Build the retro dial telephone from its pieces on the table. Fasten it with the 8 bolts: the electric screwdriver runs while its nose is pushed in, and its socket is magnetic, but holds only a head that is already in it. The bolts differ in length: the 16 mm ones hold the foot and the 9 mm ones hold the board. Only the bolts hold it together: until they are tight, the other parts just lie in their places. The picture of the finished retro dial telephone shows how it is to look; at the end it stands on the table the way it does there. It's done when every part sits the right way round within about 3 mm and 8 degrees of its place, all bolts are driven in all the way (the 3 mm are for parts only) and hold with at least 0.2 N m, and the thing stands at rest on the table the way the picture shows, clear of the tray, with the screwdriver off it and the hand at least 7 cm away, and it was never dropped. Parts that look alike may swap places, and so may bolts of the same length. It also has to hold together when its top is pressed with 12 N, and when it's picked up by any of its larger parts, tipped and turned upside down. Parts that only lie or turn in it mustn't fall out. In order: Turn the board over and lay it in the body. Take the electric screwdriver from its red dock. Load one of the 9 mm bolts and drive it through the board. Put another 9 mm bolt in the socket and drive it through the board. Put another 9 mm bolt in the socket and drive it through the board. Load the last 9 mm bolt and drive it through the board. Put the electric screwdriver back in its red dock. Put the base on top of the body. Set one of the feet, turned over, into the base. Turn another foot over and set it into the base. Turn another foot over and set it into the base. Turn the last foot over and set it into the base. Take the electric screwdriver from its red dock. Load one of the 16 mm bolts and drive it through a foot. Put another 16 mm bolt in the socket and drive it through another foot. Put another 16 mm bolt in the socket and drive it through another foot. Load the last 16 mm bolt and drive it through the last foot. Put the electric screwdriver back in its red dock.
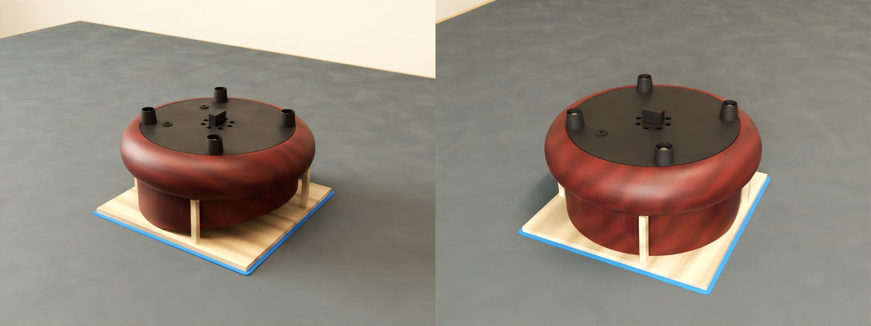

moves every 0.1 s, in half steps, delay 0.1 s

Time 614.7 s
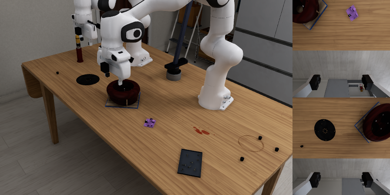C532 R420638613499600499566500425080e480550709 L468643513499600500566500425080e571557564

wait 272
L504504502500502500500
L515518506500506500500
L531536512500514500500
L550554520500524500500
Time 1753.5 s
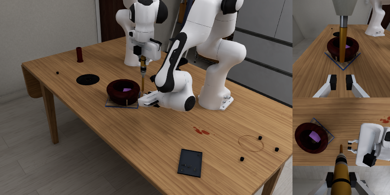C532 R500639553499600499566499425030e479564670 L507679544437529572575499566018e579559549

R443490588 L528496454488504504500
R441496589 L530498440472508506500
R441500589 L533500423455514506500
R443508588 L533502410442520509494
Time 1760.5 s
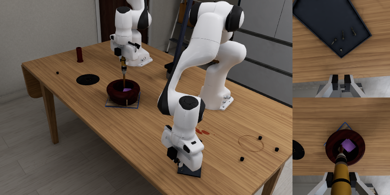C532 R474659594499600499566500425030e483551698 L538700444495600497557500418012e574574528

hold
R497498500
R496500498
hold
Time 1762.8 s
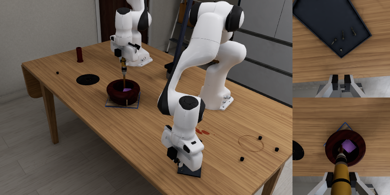C532 R474661594499600500566500425030e482551697 L538700444495600497557500418012e574574528

R504500499
R504500502
R501500504
R498500504
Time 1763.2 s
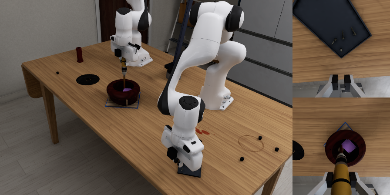C532 R474661594499600500566500425030e482551697 L538700444495600497557500418012e574574528

R496500501
R496500498
R498502497
R500500497
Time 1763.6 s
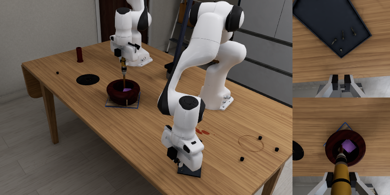C532 R474661594500600499566499425030e482551697 L538700444495600497557500418012e574574528

R503500498
R503500500
R502502503
R500502503
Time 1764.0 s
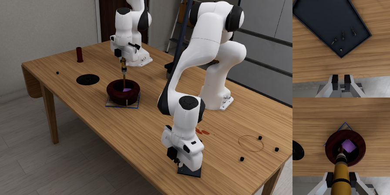C532 R474661594499600500566500425030e482551697 L538700444495600497557500418012e574574528

R498502501
R497500500
hold
hold
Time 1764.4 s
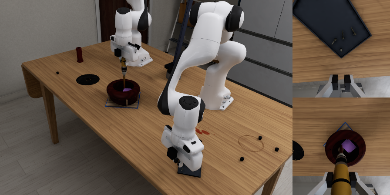C532 R474661594499600499566500425030e482551697 L538700444495600497557500418012e574574528

R500500500
hold
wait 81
R500504500
R500508500
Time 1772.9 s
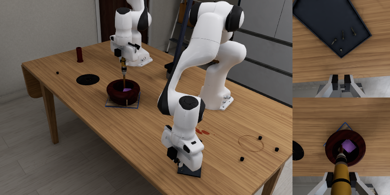C532 R474661594500600499566500425030e482551697 L538700444495600497557500418012e574574528

R500510500
hold
R500508500
hold
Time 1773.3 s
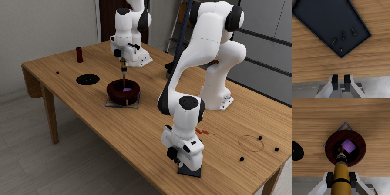C532 R474661594499600499566500425030e482551697 L538700444495600497557500418012e574574528

R500508500
hold
hold
hold
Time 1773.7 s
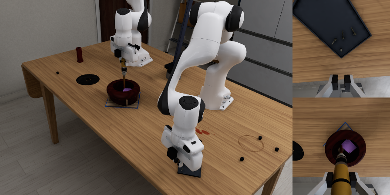C532 R474661594499600500566500425030e482552697 L538700444495600497557500418012e574574528

hold
R500510500
L505504504
L517518512500504500500
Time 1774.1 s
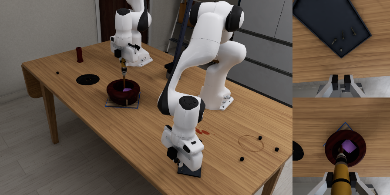C532 R474662594499600500566500425030e482552696 L538700444495600497557500418012e574574528

R501508502 L527530520500506500500
R501510502 L532538523500506500500
L531538522500506500500
L525534516
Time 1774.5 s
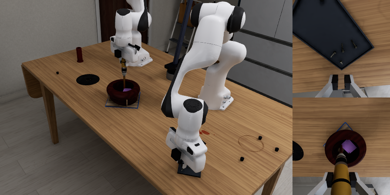C532 R474662594499600499566500425030e482552696 L543706448495600497554500416012e575575527

R500510500 L514526509
L505518504
L503516500
L499512498
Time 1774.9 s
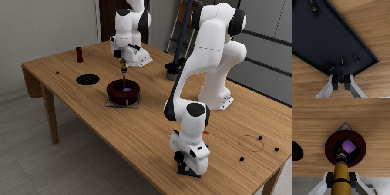C532 R474662594499600500566500425030e482552696 L546711450495600497553500415012e576577525

R498510501 L500508500
hold
L500502500
R501510502
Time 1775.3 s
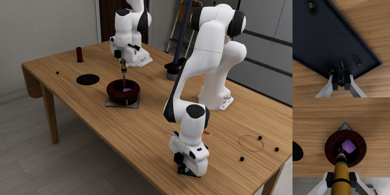C532 R474662594500600500566500425030e482552696 L546713450495600497553500415012e575578524

hold
hold
hold
hold
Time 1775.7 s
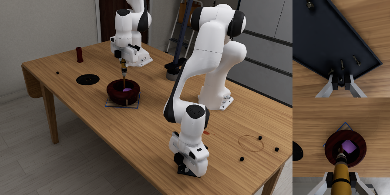C532 R474662594499600499566500425030e482552696 L546713450495600497553500415012e575578524

R500510500 L498502501
hold
hold
hold
